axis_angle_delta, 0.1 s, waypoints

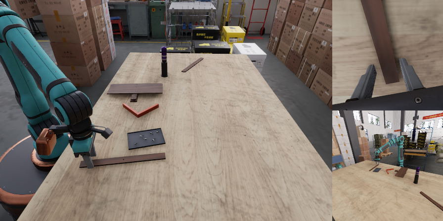R 395 -390 24, 0 0 -100, -2 -100 0, 44. Base. Camera 601 -898 572, 10 81 -58, 99 -14 -1

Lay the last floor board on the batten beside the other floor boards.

position: 7.6 -0.1 0.1; rotation: 0.16 -0.96 0.21 1.2
base: 0.1 -0.1 0.0
